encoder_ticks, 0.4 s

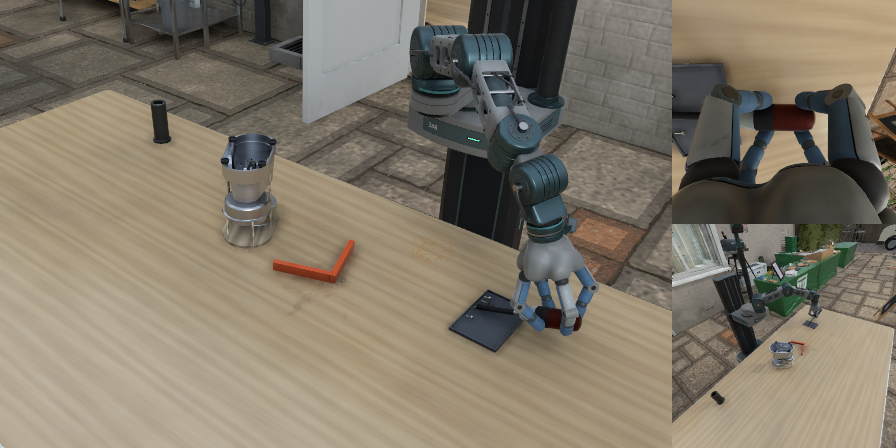R joints -3 -43 66 53 -19 47 17, 571 477 64, -1 32 -95, 72 66 22, 49, tips 0 -34 156, 33 0 156, 0 35 156, -33 0 156. Torso joints 588. Base. Camera 1611 740 888, -68 -49 -54, -60 80 3
2020,1560,2796,2646,1828,2583,2241,49,0,-34,156,33,0,156,0,35,156,-33,0,156,588,0,0,2048

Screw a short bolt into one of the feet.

1971,1626,2811,2599,1775,2623,2267,34,0,-10,147,-5,-9,135,-1,1,140,7,-9,132,589,0,0,2048
